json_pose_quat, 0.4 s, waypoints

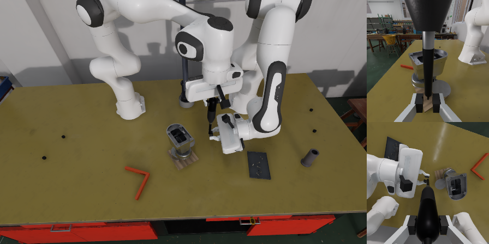R 422 94 387, 0 0 -100, 26 -97 0, 33. L 422 104 187, 0 -99 -15, -100 0 0, 14. Camera 969 -6 884, -67 -2 -74, 2 100 -4
{"right": {"position": [0.422, 0.094, 0.387], "rotation": [0.002, 0.992, 0.130, -0.001], "gripper": 0.033}, "left": {"position": [0.422, 0.104, 0.187], "rotation": [0.462, 0.536, -0.535, 0.462], "gripper": 0.014}}

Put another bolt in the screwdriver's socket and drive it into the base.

{"right": {"position": [0.422, 0.095, 0.389], "rotation": [0.002, 0.992, 0.129, 0.000], "gripper": 0.023}, "left": {"position": [0.423, 0.107, 0.188]}}
